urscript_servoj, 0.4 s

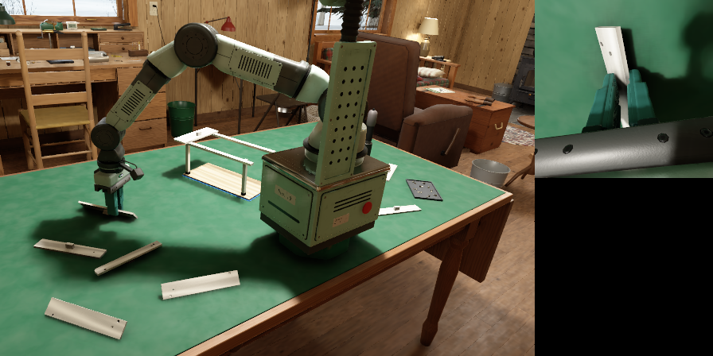R joints -46 68 6 75 -10 38 19, 375 412 787, 1 0 -100, -60 80 -1, 15. Camera -661 738 1392, 69 -58 -42, -61 -79 8
servoj([-0.8074, 1.1836, 0.1065, 1.3082, -0.1692, 0.6553, 0.3376])
rq_move(215)

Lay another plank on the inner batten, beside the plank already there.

servoj([-0.8088, 1.1865, 0.1073, 1.3047, -0.1683, 0.6563, 0.3382])
rq_move(229)
